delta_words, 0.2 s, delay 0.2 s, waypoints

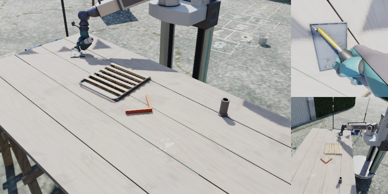R -434 814 1744, -39 53 -76, 48 82 33, 0, tips 34 65 102, 19 31 74, 5 29 74, -8 26 69, -21 27 70. Base. Camera 853, 1 56 83, 100 -1 0

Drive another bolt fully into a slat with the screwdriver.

R left 4 down 4 near 4 tipaway 1 ccw 1 tipright 1t498504498i502500491m501500499r501503483l503501477 B500500500
